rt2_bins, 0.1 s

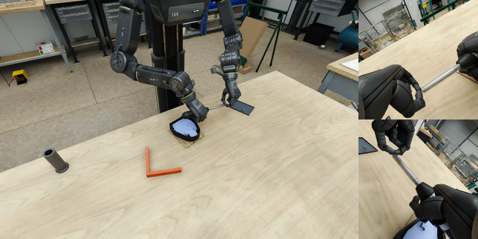R 492 -142 59, -3 6 -100, 93 37 0, 0, tips 32 55 85, 16 29 61, 5 28 61, -7 24 59, -19 27 57. L 497 -10 93, -3 -27 -96, -100 2 3, 0, tips 14 -33 90, 16 -43 91, 5 -38 54, -9 -36 48, -18 -34 44. Base. Camera 947 -495 617, -63 34 -70, 49 87 -1

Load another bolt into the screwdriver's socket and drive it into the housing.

0 129 128 128 127 124 129 255 128 128 128 128 128 128 128 128 128 128 128 128 128 128 128 128 128 128 128 128 128 255 128 128 128 128 128 128 128 128 128 128 128 128 128 128 128 128 128 128
